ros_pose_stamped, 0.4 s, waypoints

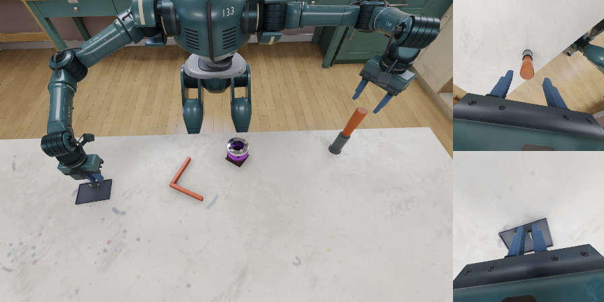R 519 -419 31, 0 0 -100, -4 100 0, 17. L 399 473 255, 0 -1 -100, -82 -58 0, 61. Base. Camera 882 43 724, -56 0 -83, 2 100 -1
right_pose: {position: {x: 0.5194, y: -0.4191, z: 0.0313}, orientation: {x: -0.021, y: 1.000, z: -0.001, w: 0.002}}
right_gripper: {position: 0.0165}
left_pose: {position: {x: 0.3992, y: 0.4732, z: 0.2546}, orientation: {x: 0.888, y: -0.461, z: 0.000, w: 0.003}}
left_gripper: {position: 0.0612}
base: {forward: 0.0000, left: 0.0000, turn_left: 0.000}

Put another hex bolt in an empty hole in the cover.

right_pose: {position: {x: 0.5194, y: -0.4183, z: 0.0217}, orientation: {x: -0.022, y: 1.000, z: -0.001, w: 0.002}}
left_pose: {position: {x: 0.3993, y: 0.4731, z: 0.2547}, orientation: {x: 0.887, y: -0.461, z: 0.000, w: 0.003}}
